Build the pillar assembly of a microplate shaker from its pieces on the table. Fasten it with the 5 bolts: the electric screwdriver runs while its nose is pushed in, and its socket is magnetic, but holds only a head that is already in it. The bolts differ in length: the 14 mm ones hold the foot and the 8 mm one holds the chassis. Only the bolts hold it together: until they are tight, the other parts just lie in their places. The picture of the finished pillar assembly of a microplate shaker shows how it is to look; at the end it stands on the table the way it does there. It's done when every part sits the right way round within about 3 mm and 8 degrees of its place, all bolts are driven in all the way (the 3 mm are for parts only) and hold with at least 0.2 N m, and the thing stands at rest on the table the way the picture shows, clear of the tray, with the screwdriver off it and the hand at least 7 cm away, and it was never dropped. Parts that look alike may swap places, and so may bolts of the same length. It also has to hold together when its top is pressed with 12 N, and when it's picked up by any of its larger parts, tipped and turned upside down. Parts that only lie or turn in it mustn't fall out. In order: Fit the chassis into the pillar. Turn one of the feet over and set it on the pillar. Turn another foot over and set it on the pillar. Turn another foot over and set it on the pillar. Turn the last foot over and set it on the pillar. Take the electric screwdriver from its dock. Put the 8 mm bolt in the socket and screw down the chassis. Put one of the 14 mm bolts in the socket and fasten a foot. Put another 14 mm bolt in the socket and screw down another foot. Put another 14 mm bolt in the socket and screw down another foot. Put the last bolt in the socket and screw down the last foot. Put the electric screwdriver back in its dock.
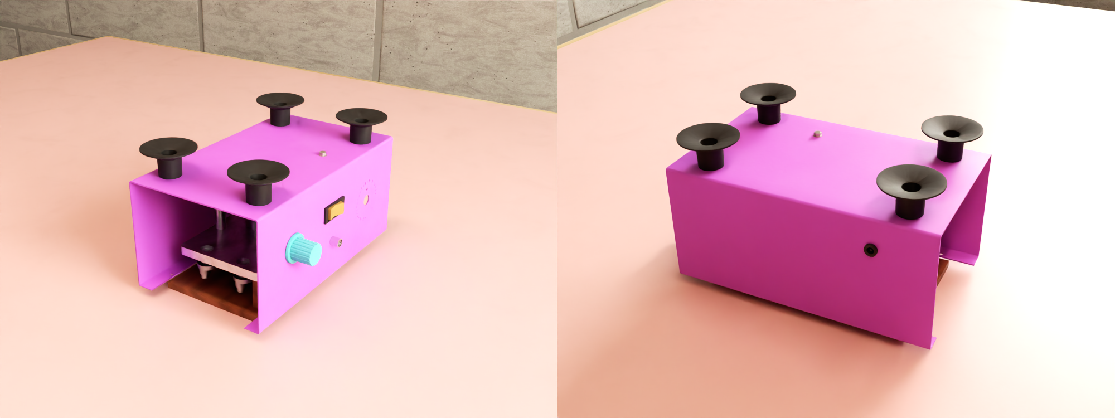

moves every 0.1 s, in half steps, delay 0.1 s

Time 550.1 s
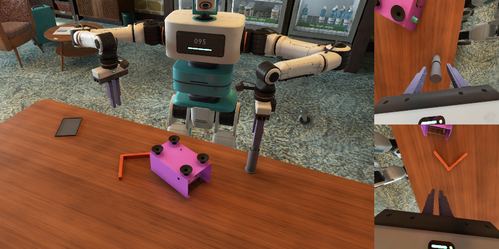C536 R429659500500600500431500428013e387608560 L566668459499600500516500599066e635602491

L501424498e497468501
L501422498
L501424498
L503430499
L501446498
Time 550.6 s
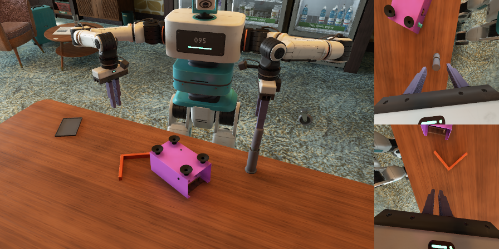C536 R429659500500600500431500428013e387607560 L566648459499600500516500599066e634595491

L500466500
L500486500
L500496500
hold
hold
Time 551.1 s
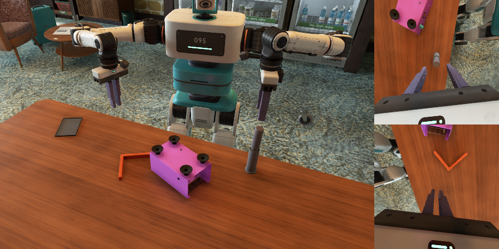C536 R429659500500600500431500428013e387607560 L567641458499600500516500599066e633592490

hold
hold
hold
hold
hold
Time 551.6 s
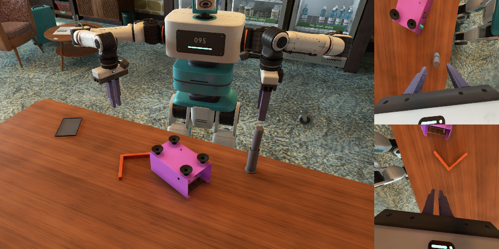C536 R429659500500600500431500428013e387607560 L567641458500600500516500599066e633592490

done
